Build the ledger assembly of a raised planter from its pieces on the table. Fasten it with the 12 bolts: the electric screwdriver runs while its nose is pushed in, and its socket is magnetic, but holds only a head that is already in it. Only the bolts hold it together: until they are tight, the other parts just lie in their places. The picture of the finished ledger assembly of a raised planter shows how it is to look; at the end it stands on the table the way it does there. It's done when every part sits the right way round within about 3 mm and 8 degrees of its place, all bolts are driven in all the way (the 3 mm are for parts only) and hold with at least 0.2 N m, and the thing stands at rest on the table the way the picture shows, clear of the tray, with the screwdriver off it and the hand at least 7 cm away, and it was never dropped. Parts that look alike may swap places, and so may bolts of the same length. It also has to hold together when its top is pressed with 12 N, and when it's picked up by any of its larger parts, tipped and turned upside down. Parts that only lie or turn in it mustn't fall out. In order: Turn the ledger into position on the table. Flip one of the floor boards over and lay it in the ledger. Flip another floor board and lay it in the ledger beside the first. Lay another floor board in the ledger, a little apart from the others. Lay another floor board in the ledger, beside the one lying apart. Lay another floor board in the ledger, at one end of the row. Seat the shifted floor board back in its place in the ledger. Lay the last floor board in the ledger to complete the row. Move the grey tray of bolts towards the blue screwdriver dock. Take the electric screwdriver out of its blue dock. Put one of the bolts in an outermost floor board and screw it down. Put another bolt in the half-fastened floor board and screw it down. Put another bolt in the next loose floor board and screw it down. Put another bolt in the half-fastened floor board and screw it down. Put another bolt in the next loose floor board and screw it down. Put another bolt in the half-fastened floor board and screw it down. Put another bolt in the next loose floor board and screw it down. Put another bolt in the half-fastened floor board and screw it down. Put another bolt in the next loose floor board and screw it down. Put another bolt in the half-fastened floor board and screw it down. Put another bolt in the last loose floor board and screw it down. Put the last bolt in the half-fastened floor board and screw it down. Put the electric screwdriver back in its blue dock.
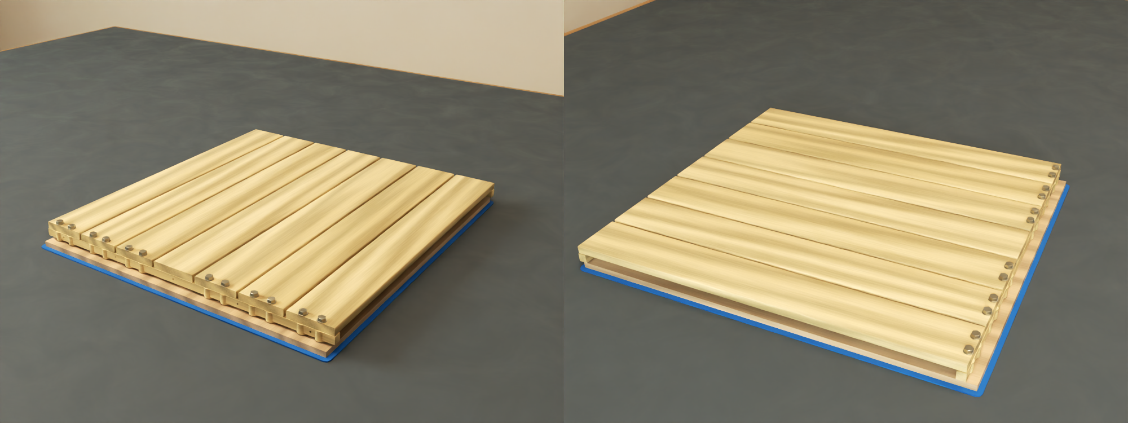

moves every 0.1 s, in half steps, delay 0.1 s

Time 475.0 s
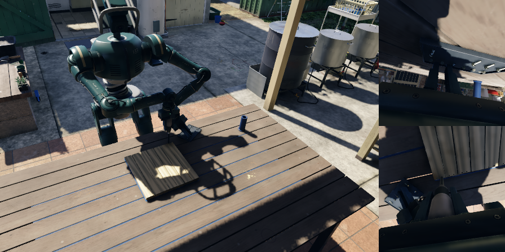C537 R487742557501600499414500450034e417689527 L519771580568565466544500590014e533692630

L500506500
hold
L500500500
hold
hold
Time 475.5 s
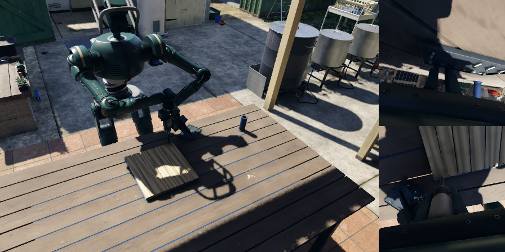C537 R487742557500600499414500450034e417689527 L519772580568565466544500590014e533692630

hold
hold
hold
hold
R500510500
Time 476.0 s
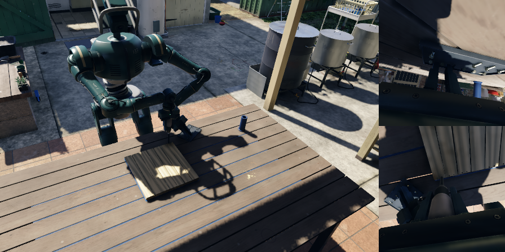C537 R487742557500600499414500450034e417689527 L519772580568565466544500590014e533692630

hold
L500500500500500500486
hold
R499510502
hold
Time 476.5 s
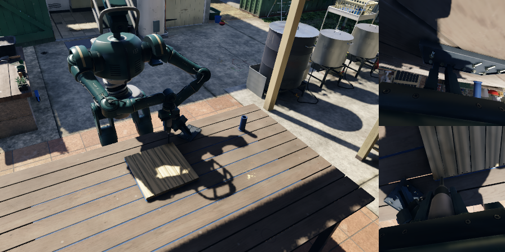C537 R487742557500600499414500450034e417689527 L519772580568565466544500590014e533692630

hold
R500510500
hold
hold
hold
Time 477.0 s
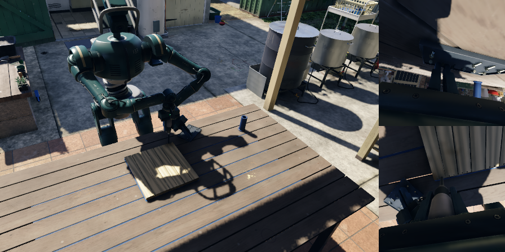C537 R487743557500600499414500450034e417690527 L519772580568565466544500590006e533692630

R500510500
L500500500
L500496500
R499510502 L500488500
L501476498499500502500
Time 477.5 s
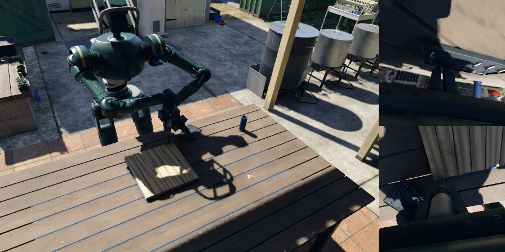C537 R487743557500600499414500450034e417690527 L518771580568565466544500590006e533692630

L500466500495496503500
R500510500 L497460500489490509500
L493462499481482515500
R500510500 L490468496469474523500
L487476497461464530500
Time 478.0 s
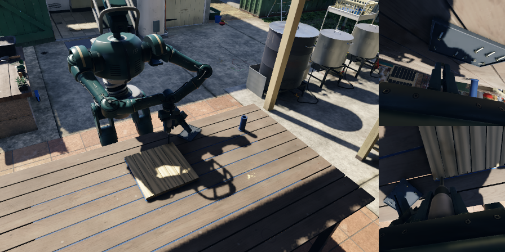C537 R487743557500600499414500450034e417690527 L517762580566567466535513593006e535688636

L484486497454456537500
R499512502 L483492498450452542500
L483496498449450543500e498502533
L481496497453448544500
R500510500 L483496496455446546500
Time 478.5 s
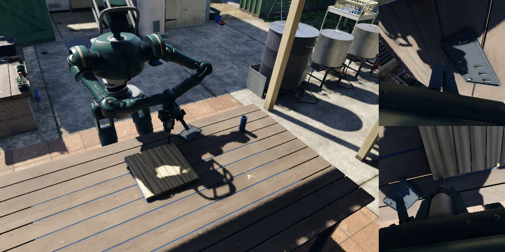C537 R487743557501600499414500449034e417690527 L514759579557572462492552585006e535688644

L481498497458446545500
L481498497458446545500
L481498497459444547500
L481498497462442547500
L481498497465442546500
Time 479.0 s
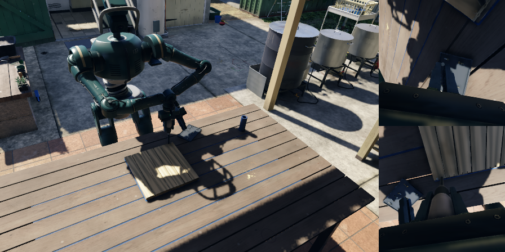C537 R487743557500600499414500450034e417690527 L508758578545579458429560537006e533690652

L483498498466440548500e497500519
L483498498468440549500
L481498497471440549500
L483500498475444547500
L486500498479450540500
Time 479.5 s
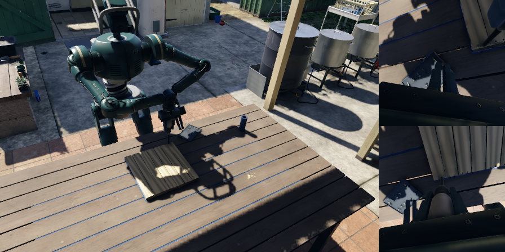C537 R487743557500600499414500450034e417690527 L503757578533584456406525477006e532691657

L489500498484460531500
L491500498487470524500
L496500499493482515500
hold
hold
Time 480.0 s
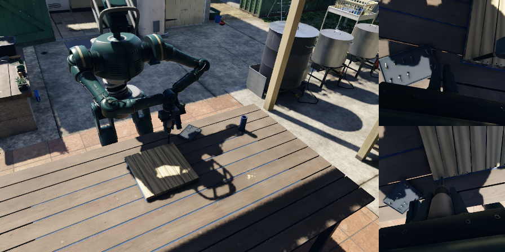C537 R487743557500600499414500450034e417690527 L501757578526585454413500450006e532691660

hold
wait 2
R497502500
R494492498 L498500499
R482478490 L492500491
R467466477 L485502481
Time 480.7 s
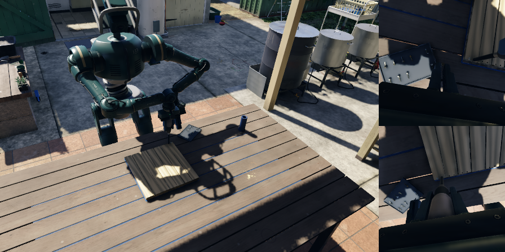C537 R486742557501600499414501450034e417690527 L501757578526585454413500450006e532691660

R446456461 L469504465e494530452
R434458454 L455508451
R424466444 L443514437
R418472439 L438518431
R415478439 L441520433
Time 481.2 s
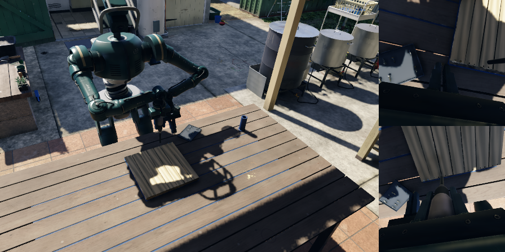C537 R473733547501600499413500450034e404687516 L492759567526585454413500450006e529701647

R414482441e409486458 L449520443e467538429
R414488441 L463518460
R413492438 L477512475
R412496440 L489506488502500501500
R416496441 L497502497
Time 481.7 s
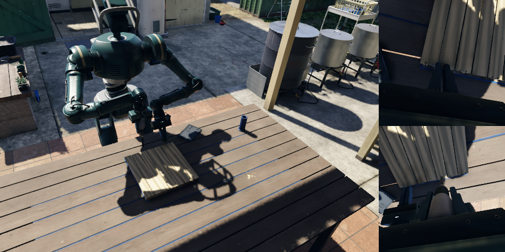C537 R450729531501600499414500450034e380685506 L481763555527585454413500450006e521710631

R424498444
R436500455
R454500468
R470500479 L500500500
R485500490
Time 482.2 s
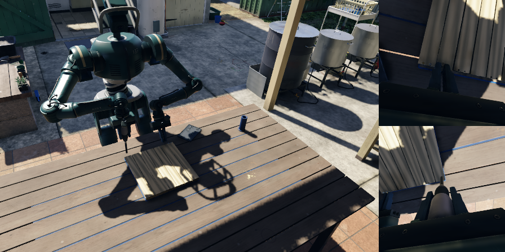C537 R432729518501600499414500450034e357683505 L480764554526585455413500450006e521711630

hold
hold
hold
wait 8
L499504502499500502500
L499510502
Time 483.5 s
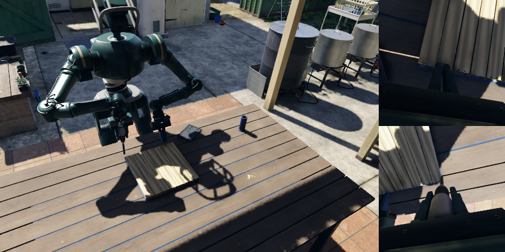C537 R430729517500600499413500450034e356683505 L480764554526585455413500450006e521711630

L499514504497500503500
L498514506
hold
hold
L500500500
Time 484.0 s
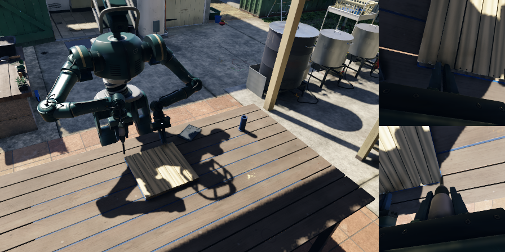C537 R430729517500600499413500450034e356683505 L480766555525585454413498450006e520711632

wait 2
L500502500
L500504500
L500506500
L500506500
L500506500
L500506500
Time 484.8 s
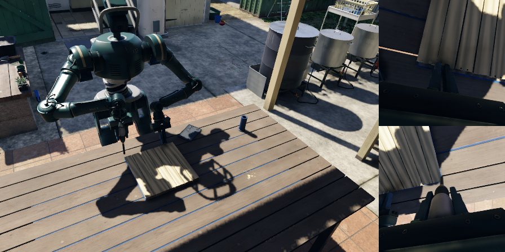C537 R430729517500600499413500450034e356683505 L480768555525585454413498450006e520712632

L500506500
hold
hold
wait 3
L498500499
hold
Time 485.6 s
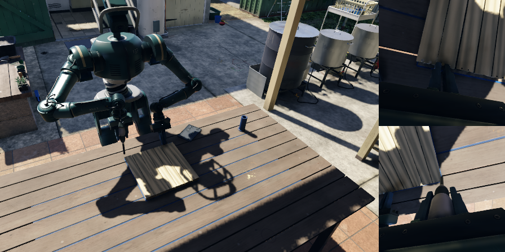C537 R430729517500600499413500450034e356683505 L480769555525585454413498450006e520712632

L497500500
hold
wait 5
L500502500
L500502500500500500514
L500502500500500500504
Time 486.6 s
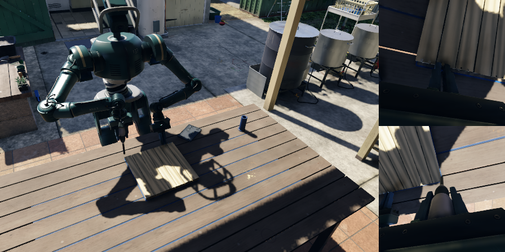C537 R430729517500600499413500450034e356683505 L480769555525585454413498450007e519712632

L500500500500500500504
R506498505
R515496510 L500498500
R531496522 L499494502
R548496534e556500496 L498488506
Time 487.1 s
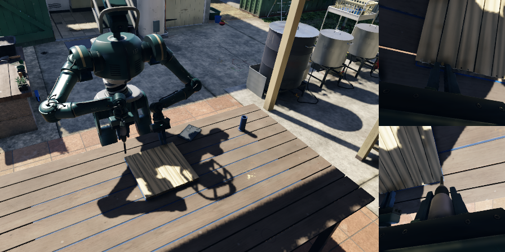C537 R432729519500600499413500450034e358683505 L480769555525585454413498450011e519712632

R564496545 L495478512500500503500
R576496550 L496466517500500503504
R583500557 L502462528506498511500
R585504558 L513464537513494519500
R584508559 L533474544524490534500e542448540
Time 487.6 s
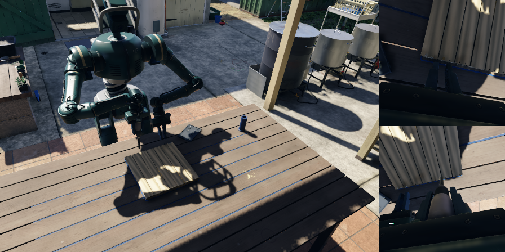C537 R453729533500600499413500450034e383685507 L480761561519589458415493448015e523708636

R582512558 L550488552533488544500
R582516555 L565498556541484554500
R582518555 L572506560548482558504
R574520551e575502542 L575510557552480559500
R564520545 L573514556555480556500
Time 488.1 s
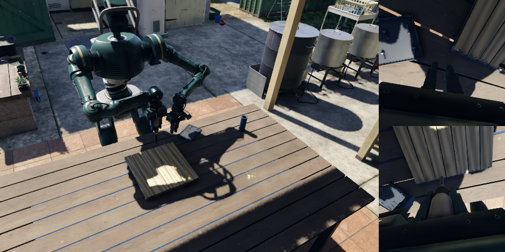C537 R472733546500600499413500450034e401687515 L494760574484598489428480434019e532695647

R548514534 L573516556558482553500
R531510522 L571518556559484548500
R516504512 L565518551554486542500
L560516544549490535504
L545512534539494526500
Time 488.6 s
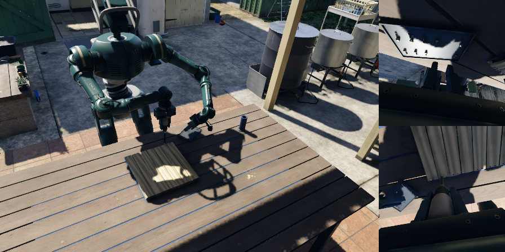C537 R482736552500600499413500450034e413688522 L515765588441574531447493416022e531696639

L530508523528496516500
L515506513516498506497
hold
hold
hold
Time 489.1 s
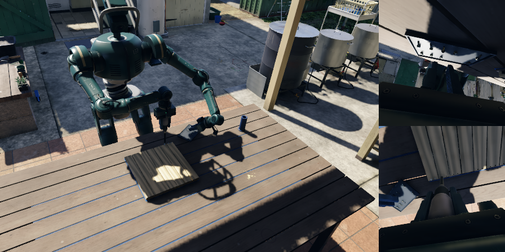C537 R482736552501600499413500450034e412688522 L519766592434565539449500414020e530698633

hold
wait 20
R500500500 L499500502
R500504503 L496502505500502500500
R498508506500502500500 L491506508500504500496
R496510507 L485512514500508500500
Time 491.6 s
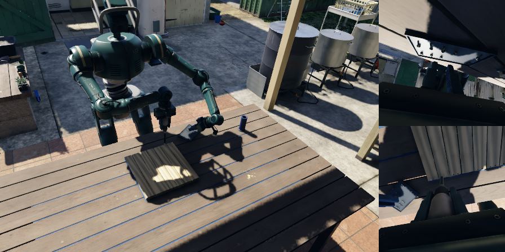C537 R481737552501600499413500450034e412688522 L518766592435565539449500414020e530698634

R496512507 L483516517500510500497
R499510504 L483518514500510500500
R500506503 L487516512500506500500
L491512508
L495508506
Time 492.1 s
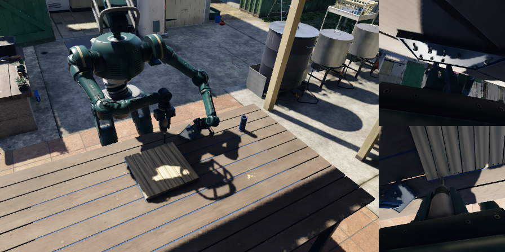C537 R481740554501600499413500451034e412690523 L514770595438565544443500418014e529700635

hold
hold
hold
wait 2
R500504500
R498508499
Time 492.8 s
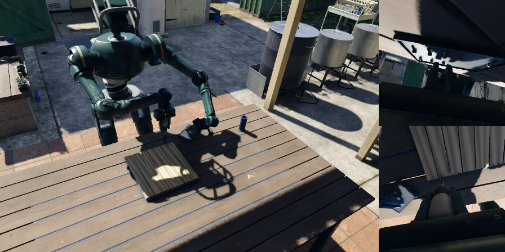C537 R481740554501600499413500451034e412690523 L514771596438565544443500418014e529700635

R497512500
R498512499
R498512499
hold
hold
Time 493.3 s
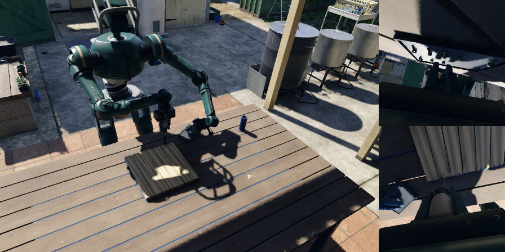C537 R481741554501600499413500451034e412690523 L514771596438565544443500418014e529700635

hold
Re496516505
R497508500 L501500498
R499510502 L501502498
R499510502 L501504498
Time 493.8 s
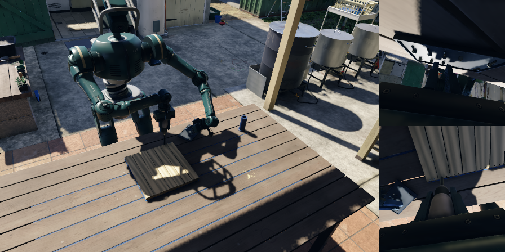C537 R481742554500600499413500451034e412692523 L514771596438565544443500418014e529701635

L498506499
L500506500
L500506500
R500510500 L501504498
L500500500
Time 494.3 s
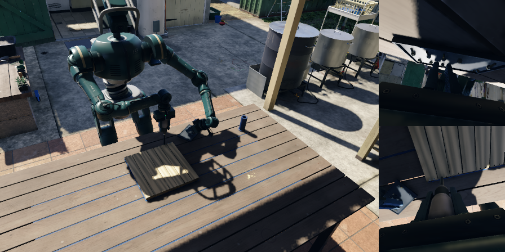C537 R481742554501600499413500451034e412692523 L514772596438565544443500418014e528701635

hold
hold
L501500498
hold
hold
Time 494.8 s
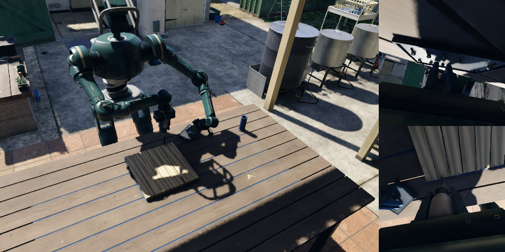C537 R481742554500600499413500451034e412692524 L514772596438565544443500418014e529701635

hold
hold
R500510500 L500500500500500500486
hold
hold
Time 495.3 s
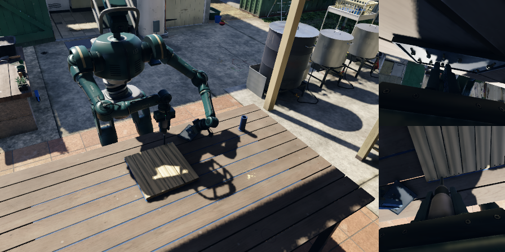C537 R481742554500600499413500451034e412692524 L514772596438565544443500418007e529701635

hold
R500510500
hold
hold
L500496500
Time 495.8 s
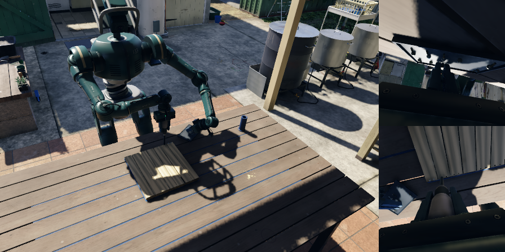C537 R481742554500600499413500451034e412693524 L514772596438565544443500418006e529701635

R500510500 L500492500
L500480500
L498470499497502500500
L495462493491502495500
R499510502 L491460486481502489500
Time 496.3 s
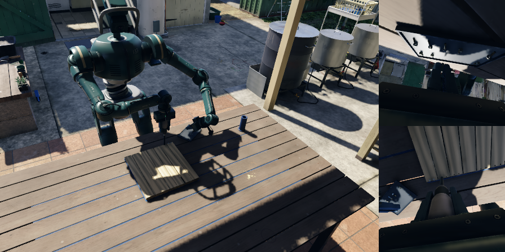C537 R481743554500600499413500451034e412693524 L513767595439566543442499419006e530699637

L484464478466506478500
L477474472455508469500
R500510500 L469486462446512461500
L466492457439514455500
L466494454439516452500
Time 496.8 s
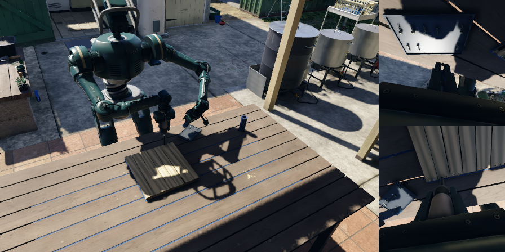C537 R481743554500600499413500451034e412693524 L508760588462591518434487426006e533692649

L466492454440518448500
R500510500 L467494456447518446500
L469494457449516445500
L472494462455514451500
R500510500 L478494468463512454500
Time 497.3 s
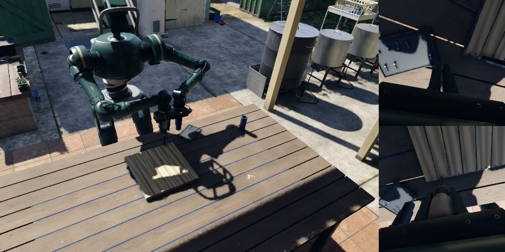C537 R481743554500600499413500451034e412693524 L498758576511594468417491446006e531694657

L484494476472510465500
L490496484483506477500e491522489
R499510502 L497500492492502488500
hold
hold
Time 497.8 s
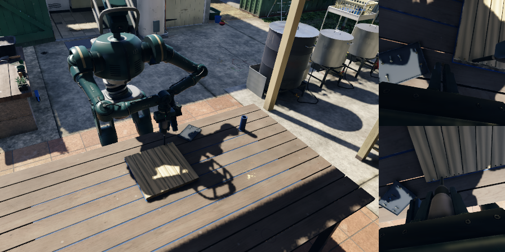C537 R481743554500600499413500450034e412693524 L495757573526585454413500450006e529700655

R500510500
hold
R500506500
R497498500 L501500498
R491486495 L497500495
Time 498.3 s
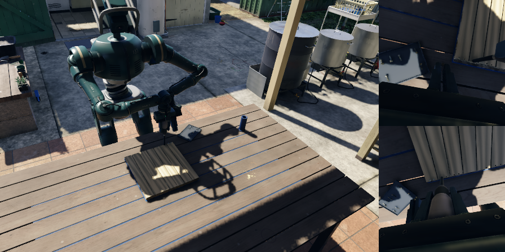C537 R481743554501600499413500450034e411693524 L495757573526585455413500450006e529699655

R481474486 L489500488
R463462473 L478502476
R449458464 L468504464
R439462455 L458510450
R428468448 L446516440
